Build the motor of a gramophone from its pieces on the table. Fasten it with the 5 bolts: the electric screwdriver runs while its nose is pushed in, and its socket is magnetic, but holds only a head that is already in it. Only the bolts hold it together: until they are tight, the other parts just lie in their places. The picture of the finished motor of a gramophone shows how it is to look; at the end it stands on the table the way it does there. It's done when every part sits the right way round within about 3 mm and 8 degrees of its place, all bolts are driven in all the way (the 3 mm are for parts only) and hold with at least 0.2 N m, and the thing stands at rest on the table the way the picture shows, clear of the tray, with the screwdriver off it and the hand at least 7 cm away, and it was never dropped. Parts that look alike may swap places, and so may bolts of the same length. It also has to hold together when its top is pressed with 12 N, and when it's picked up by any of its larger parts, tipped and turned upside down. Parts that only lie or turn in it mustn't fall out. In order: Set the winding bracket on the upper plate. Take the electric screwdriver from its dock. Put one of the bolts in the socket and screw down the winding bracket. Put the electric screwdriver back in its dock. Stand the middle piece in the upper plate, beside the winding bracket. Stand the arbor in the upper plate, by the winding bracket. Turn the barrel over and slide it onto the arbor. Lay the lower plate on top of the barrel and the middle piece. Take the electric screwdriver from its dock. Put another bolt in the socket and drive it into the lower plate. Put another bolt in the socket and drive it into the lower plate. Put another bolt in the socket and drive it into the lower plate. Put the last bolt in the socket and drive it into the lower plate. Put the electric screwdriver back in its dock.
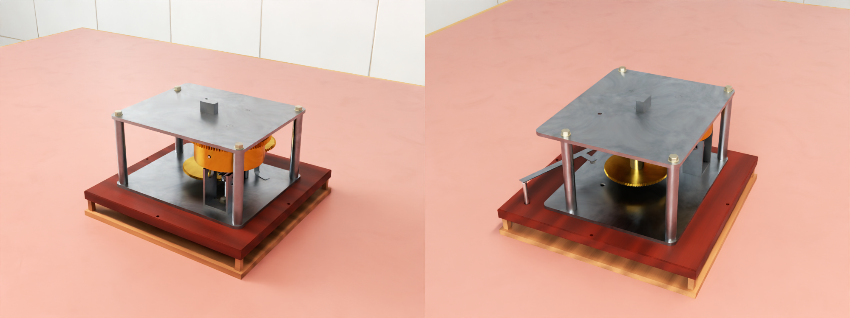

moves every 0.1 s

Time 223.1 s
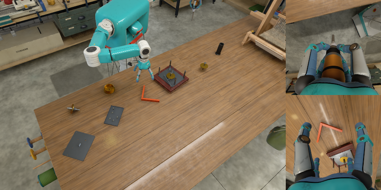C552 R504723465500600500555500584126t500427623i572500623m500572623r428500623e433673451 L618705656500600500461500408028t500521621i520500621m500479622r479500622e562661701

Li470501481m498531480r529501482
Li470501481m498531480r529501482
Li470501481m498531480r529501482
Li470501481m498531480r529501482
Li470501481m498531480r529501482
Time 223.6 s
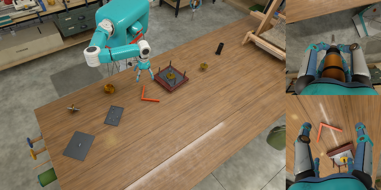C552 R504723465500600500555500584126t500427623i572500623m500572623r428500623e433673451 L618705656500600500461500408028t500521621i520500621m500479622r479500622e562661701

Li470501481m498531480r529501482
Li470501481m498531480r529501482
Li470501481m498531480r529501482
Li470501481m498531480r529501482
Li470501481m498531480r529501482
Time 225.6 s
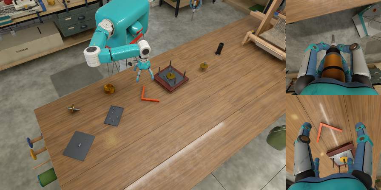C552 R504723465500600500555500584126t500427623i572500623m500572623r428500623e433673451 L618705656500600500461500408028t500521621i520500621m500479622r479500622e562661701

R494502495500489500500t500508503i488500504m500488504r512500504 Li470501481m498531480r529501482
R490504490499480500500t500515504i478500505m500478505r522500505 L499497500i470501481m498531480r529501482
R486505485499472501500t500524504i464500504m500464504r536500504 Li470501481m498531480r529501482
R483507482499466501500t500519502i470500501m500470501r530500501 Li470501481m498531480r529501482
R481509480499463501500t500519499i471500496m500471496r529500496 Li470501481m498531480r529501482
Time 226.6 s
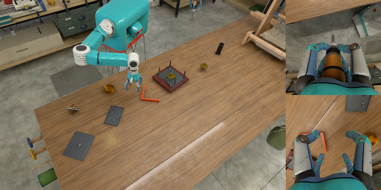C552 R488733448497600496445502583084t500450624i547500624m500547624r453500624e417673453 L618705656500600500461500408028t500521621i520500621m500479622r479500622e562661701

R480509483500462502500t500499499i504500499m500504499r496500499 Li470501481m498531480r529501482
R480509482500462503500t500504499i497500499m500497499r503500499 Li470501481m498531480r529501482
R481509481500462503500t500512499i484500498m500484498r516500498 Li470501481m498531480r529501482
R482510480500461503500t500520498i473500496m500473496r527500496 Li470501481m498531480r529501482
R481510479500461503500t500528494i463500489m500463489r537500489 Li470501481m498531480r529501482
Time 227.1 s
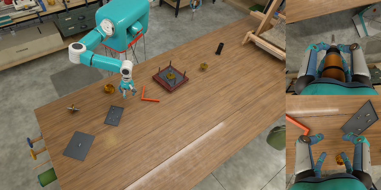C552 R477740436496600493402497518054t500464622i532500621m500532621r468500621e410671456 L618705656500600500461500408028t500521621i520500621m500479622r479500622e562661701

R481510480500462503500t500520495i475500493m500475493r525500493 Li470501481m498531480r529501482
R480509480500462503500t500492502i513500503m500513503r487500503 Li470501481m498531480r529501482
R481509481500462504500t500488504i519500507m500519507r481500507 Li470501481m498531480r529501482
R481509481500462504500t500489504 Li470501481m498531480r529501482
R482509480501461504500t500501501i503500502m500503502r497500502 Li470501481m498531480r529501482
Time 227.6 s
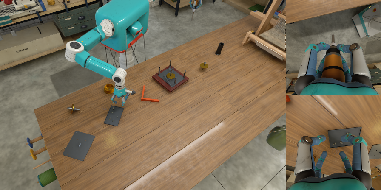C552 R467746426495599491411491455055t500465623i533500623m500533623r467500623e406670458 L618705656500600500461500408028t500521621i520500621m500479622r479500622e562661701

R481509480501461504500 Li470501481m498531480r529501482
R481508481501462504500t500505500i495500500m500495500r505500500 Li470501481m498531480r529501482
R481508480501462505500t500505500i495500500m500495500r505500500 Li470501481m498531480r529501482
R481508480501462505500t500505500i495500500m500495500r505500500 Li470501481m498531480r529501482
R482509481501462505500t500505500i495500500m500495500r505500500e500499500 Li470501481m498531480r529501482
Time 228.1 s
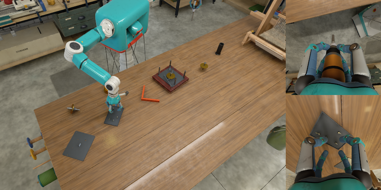C552 R456752414493599489472487405043t500472623i528500623m500529623r472500623e404671458 L618705656500600500461500408028t500521621i520500621m500479622r479500622e562661701

R482509482501463505500t500505500i495500500m500495500r505500500 Li470501481m498531480r529501482
R484507483501465505500t500505500i495500500m500495500r505500500 Li470501481m498531480r529501482
R485506486501471505500t500505500i495500500m500495500r505500500 Li470501481m498531480r529501482
R489503490500480503500t500505500i495500500m500495500r505500500 Li470501480m498531479r529501482
R493501495500489501500t500501499i498500499m500498499r502500499 Li470501480m498531479r529501482
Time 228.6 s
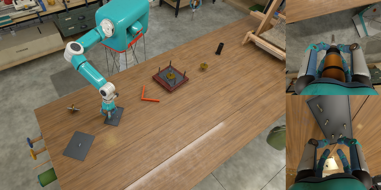C552 R448756407492599486525488404028t500480623i522500623m500522623r478500623e404672458 L618705656500600500461500408028t500521621i520500621m500479622r479500622e562661701

R496499499500496501500t500507497i489500496m500489496r511500496 Li470501481m498531480r529501482
R499499500500499500500t500514494i480500490m500480490r520500490 Li470501481m498531480r529501482
Rt500519490i473500484m500473484r527500484 Li470501481m498531480r529501482
R500498500500500500500t500514492i480500487m500480487r520500487 Li470501480m498531479r529501482
Rt500490506i512500507m500512507r488500507 Li470501480m498531479r529501482
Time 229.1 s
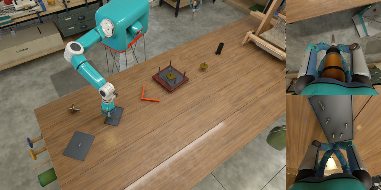C552 R448756406492599486527489404001t500492617i506500616m500507616r494500616e404672458 L618705656500600500461500408028t500521621i520500621m500479622r479500622e562661701

Rt500489506m500512507 Li470501481m498531480r530501482
Li470501481m498531480r530501482
Li470501481m498531480r529501482
Ri503500501 Li470501480m498531479r529501482
Li470501480m498531479r529501482
Rr499500500 Li470501480m498531479r529501482
Li470501481m498531480r529501482
Li470501481m498531480r529501482
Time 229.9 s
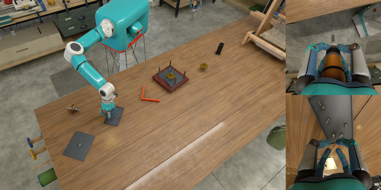C552 R448756406492599486527489404023t500482623i519500623m500518623r482500623e404672458 L618705656500600500461500408028t500521621i520500621m500479622r479500622e562661701

Li470501480m498531479r529501482
Li470501480m498531479r529501482
Li470501480m498531479r529501482
Li470501481m498531479r530501482
Li470501481m498531479r530501482
Li470501480m498531479r529501482
Li470501480m498531479r529501482
Li470501480m498531479r529501482
Li470501481m498531479r530501482
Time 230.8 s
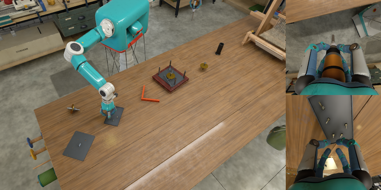C552 R448756406492599486527489404023t500482623i519500623m500518623r481500623e404672458 L618705656500600500461500408028t500521621i520500621m500479622r479500622e562661701

Li470501481m498531479r530501482
Li470501481m498531479r530501482
Li470501480m498531479r529501482
Li470501480m498531479r529501482
Li470501480m498531479r530501481
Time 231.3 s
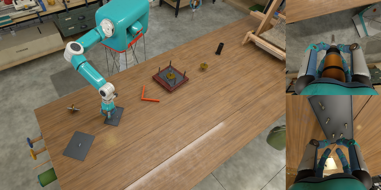C552 R448756406492599486527489404023t500482623i519500623m500518623r481500623e404672458 L618705656500600500461500408028t500521621i520500621m500479622r479500622e562661701

Li470501481m498531479r530501482
Li470501481m498531479r529501482
Li470501480m498531479r529501481
Li470501480m498531479r530501481
Li470501480m498531479r530501481
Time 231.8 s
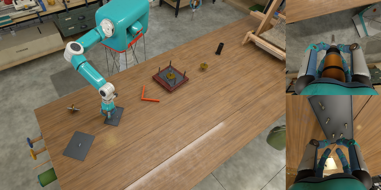C552 R448756406492599486527489404023t500482623i519500623m500518623r481500623e404672458 L618705656500600500461500408028t500521621i520500621m500479622r479500622e562661701

Li470501480m498531479r529501482
Li470501480m498531479r529501482
Li470501480m498531479r529501482
Li470501481m498531479r529501482
Li470501481m498531479r529501482
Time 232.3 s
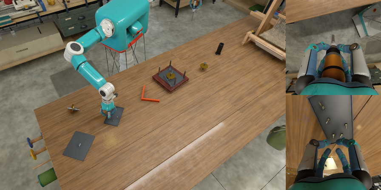C552 R448756406492599486527489404023t500482623i519500623m500518623r481500623e404672458 L618705656500600500461500408028t500521621i520500621m500479622r479500622e562661701

Li470501480m498531479r529501482
Li470501480m498531479r529501482
Li470501480m498531479r529501482
Li470501480m498531479r529501481
Li470501480m498531479r529501481
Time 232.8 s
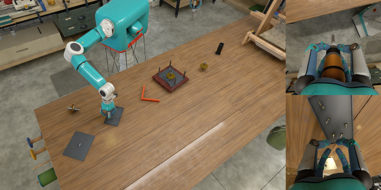C552 R448756406492599486527489404023t500482623i519500623m500518623r481500623e404672458 L618705656500600500461500408028t500521621i520500621m500479622r479500622e562661701

Li470501480m498531479r529501482
Li470501480m498531479r529501482
Li470501480m498531479r529501482
Li470501480m498531479r529501482
Li470501480m498531479r529501482
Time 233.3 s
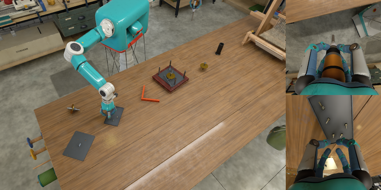C552 R448756406492599486527489404023t500482623i519500623m500518623r481500623e404672458 L618705656500600500461500408028t500521621i520500621m500479622r479500622e562661701

Li470501480m498531479r529501482
Li470501480m498531479r529501482
Li470501480m498531479r529501482
Li470501480m498531479r529501482
Li470501480m498531479r529501482
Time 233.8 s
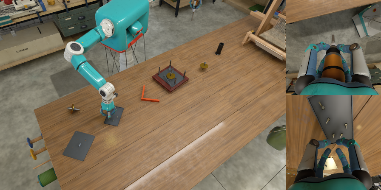C552 R448756406492599486527489404023t500482623i519500623m500518623r481500623e404672458 L618705656500600500461500408028t500521621i520500621m500479622r479500622e562661701

Li470501480m498531479r529501482
Li470501480m498531479r529501482
Li470501480m498531479r529501482
Li470501480m498531479r529501482
Li470501480m498531479r529501482
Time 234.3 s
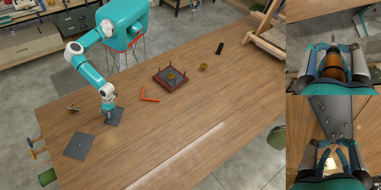C552 R448756406492599486527489404023t500482623i519500623m500518623r481500623e404672458 L618705656500600500461500408028t500521621i520500621m500479622r479500622e562661701

Li470501480m498531479r529501482
Li470501480m498531479r529501482
Li470501480m498531479r529501482
Li470501480m498531479r529501482
Li470501480m498531479r529501482
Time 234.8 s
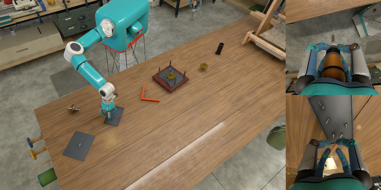C552 R448756406492599486527489404023t500482623i519500623m500518623r481500623e404672458 L618705656500600500461500408028t500521621i520500621m500479622r479500622e562661701

Li470501480m498531479r529501482
Li470501480m498531479r529501482
Li470501480m498531479r529501482
Li470501480m498531479r529501482
Li470501480m498531479r529501482
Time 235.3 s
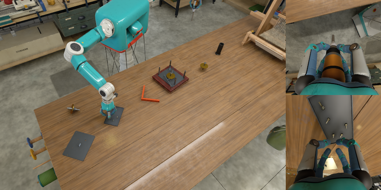C552 R448756406492599486527489404023t500482623i519500623m500518623r481500623e404672458 L618705656500600500461500408028t500521621i520500621m500479622r479500622e562661701

Li470501480m498531479r529501482
Li470501480m498531479r529501482
Li470501480m498531479r529501482
Li470501480m498531479r529501482
Li470501480m498531479r529501482
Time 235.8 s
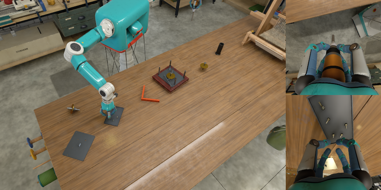C552 R448756406492599486527489404023t500482623i519500623m500518623r481500623e404672458 L618705656500600500461500408028t500521621i520500621m500479622r479500622e562661701

Li470501480m498531479r529501482
Li470501480m498531479r529501482
Li470501480m498531479r529501482
Li470501480m498531479r529501482
Li470501480m498531479r529501482
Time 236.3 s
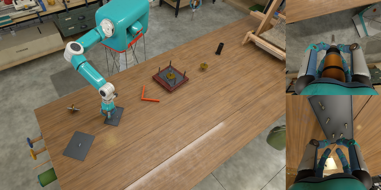C552 R448756406492599486527489404023t500482623i519500623m500518623r481500623e404672458 L618705656500600500461500408028t500521621i520500621m500479622r479500622e562661701

Li470501480m498531479r529501482
Li470501480m498531479r529501482
Li470501480m498531479r529501482
Li470501480m498531479r529501482
Li470501480m498531479r529501482
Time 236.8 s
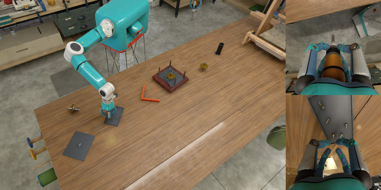C552 R448756406492599486527489404023t500482623i519500623m500518623r481500623e404672458 L618705656500600500461500408028t500521621i520500621m500479622r479500622e562661701

Li470501480m498531479r529501482
Li470501480m498531479r529501482
Li470501480m498531479r529501482
Lt500481490i470501480m498531479r529501482
Li470501480m498531479r529501482
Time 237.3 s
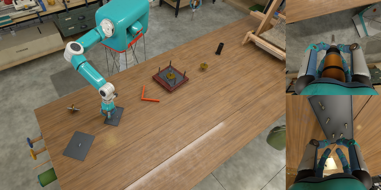C552 R448756406492599486527489404023t500482623i519500623m500518623r481500623e404672458 L618705656500600500461500408028t500521621i520500621m500479622r479500622e562661701

Li470501480m498531479r529501482
Li470501480m498531479r529501482
Li470501480m498531479r529501482
Li470501480m498531479r529501482
Li470501480m498531479r529501482
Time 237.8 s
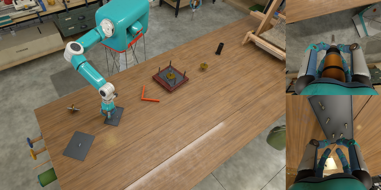C552 R448756406492599486527489404023t500482623i519500623m500518623r481500623e404672458 L618705656500600500461500408028t500521622i520500621m500479622r479500622e562661701

Li470501480m498531479r529501482
R499502500 Li470501480m498531479r529501482
R498510498500502500500 Li470501480m498531479r529501482
R497517496500503500500 Li470501480m498531479r529501482
R496521496500503500500 Li470501480m498531479r529501482
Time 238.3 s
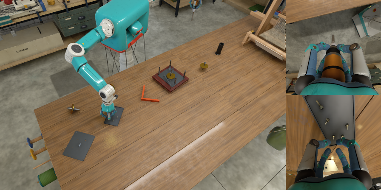C552 R447759406492599487525489404023t500482623i519500623m500518623r481500623e405675457 L618705656500600500461500408028t500521622i520500621m500479622r479500622e562661701

R495519497 Li470501480m498531479r529501482
R497513498 Li470501480m498531479r529501482
R499507499 Li470501480m498531479r529501482
Li470501480m498531479r529501482
R500499500 Li470501480m498531479r529501482
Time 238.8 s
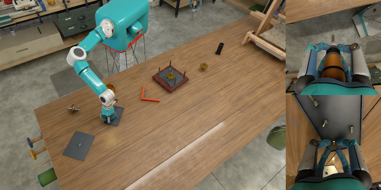C552 R446768405492599487523489403023t500482623i519500623m500518623r481500623e406679456 L618705656500600500461500408028t500521622i520500621m500479622r479500622e562661701

Li470501480m498531479r529501482
Li470501480m498531479r529501482
Li470501480m498531479r529501482
Li470501480m498531479r529501482
Li470501480m498531479r529501482
